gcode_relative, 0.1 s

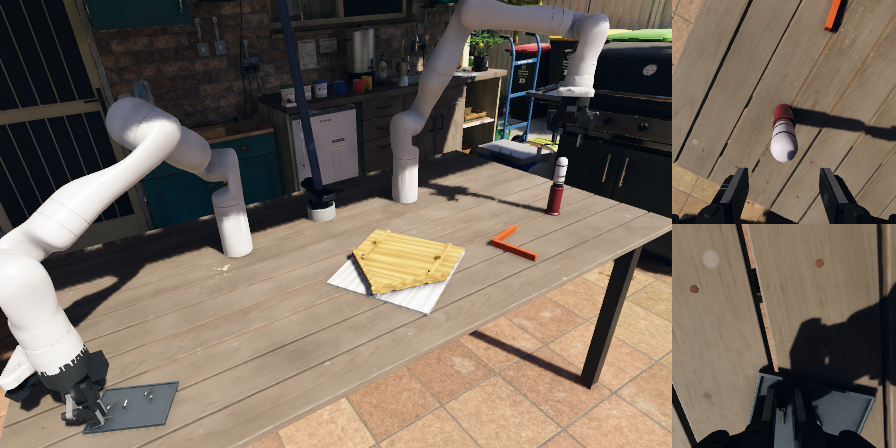R 530 -732 29, 1 5 -100, -98 19 0, 12. L 451 651 256, 0 0 -100, -87 -50 0, 56. Camera 1196 -536 641, -80 39 -46, 47 88 -7

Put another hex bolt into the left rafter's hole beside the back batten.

T1 G91 G1 X0.0 Y0.0 Z0.0 A0.0 B0.0 C0.0 S6.5
